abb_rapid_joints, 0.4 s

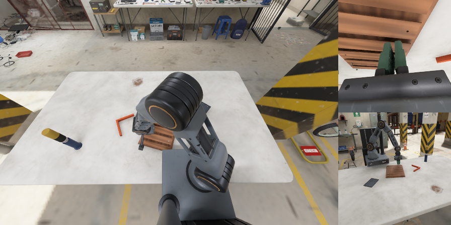R joints -56 28 127 -34 23 87, 305 286 71, 24 -4 -97, -2 100 -5, 6. Torso joints 478. Base. Camera 10 165 733, 55 -2 -83, -3 -100 0
MoveAbsJ [-55.9,27.9,126.9,-34.5,22.7,86.6], vmax, fine, tool0;
g_MoveTo 6.1;
Set_torso [478.5];
Set_base [0.0,0.0,0.0];

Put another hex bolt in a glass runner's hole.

MoveAbsJ [-61.5,32.7,125.3,-49.2,21.0,109.7], vmax, fine, tool0;
g_MoveTo 0.1;
